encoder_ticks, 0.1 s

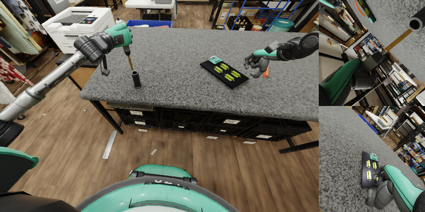R joints 60 65 -46 93 68 -63 12, 589 -354 163, 0 0 -100, 98 17 -1, 17, tips 17 25 107, 17 69 108, 7 44 74, -10 40 66, -22 39 60. L joints 45 54 -37 110 15 -31 -45, 664 236 285, 93 35 -5, -35 93 10, 0, tips 34 -64 103, 20 -40 65, 6 -39 66, -9 -35 61, -22 -33 58. Torso joints 231. Base. Camera 137 8 509, 55 7 -83, 10 -99 -2
2732,2787,1519,3107,2817,1336,2188,17,17,25,107,17,69,108,7,44,74,-10,40,66,-22,39,60,2561,2658,1625,3301,2216,1698,1538,0,34,-64,103,20,-40,65,6,-39,66,-9,-35,61,-22,-33,58,231,0,0,2048

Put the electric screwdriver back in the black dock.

2731,2788,1519,3107,2818,1336,2189,17,17,24,107,17,69,108,7,44,74,-10,40,66,-21,39,60,2526,2635,1627,3288,2175,1722,1546,0,34,-65,102,21,-48,57,6,-46,59,-10,-42,54,-23,-41,48,231,0,0,2048
